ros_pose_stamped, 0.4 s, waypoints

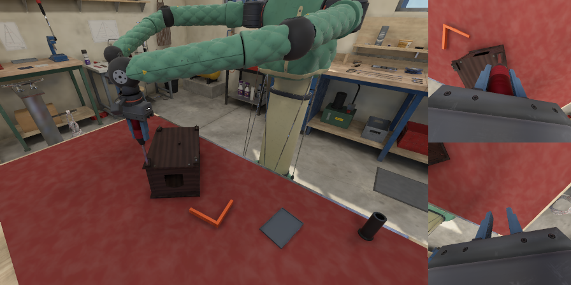R 800 -586 1042, 0 0 -100, 70 -71 0, 30. L 996 -106 1076, 1 3 -100, 34 -94 -3, 37. Base. Camera 1266 454 1434, -63 -53 -56, -65 76 1
right_pose: {position: {x: 0.8003, y: -0.5859, z: 1.0418}, orientation: {x: -0.925, y: -0.381, z: 0.000, w: 0.000}}
right_gripper: {position: 0.0301}
left_pose: {position: {x: 0.9959, y: -0.1055, z: 1.0759}, orientation: {x: -0.985, y: -0.174, z: -0.006, w: 0.014}}
left_gripper: {position: 0.0366}
base: {forward: 0.0000, left: 0.0000, turn_left: 0.000}

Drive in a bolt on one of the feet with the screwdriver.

right_pose: {position: {x: 0.8001, y: -0.5862, z: 1.0418}, orientation: {x: -0.924, y: -0.382, z: 0.000, w: 0.004}}
left_pose: {position: {x: 0.9950, y: -0.1075, z: 1.0728}, orientation: {x: -0.985, y: -0.171, z: -0.004, w: 0.001}}
left_gripper: {position: 0.0000}
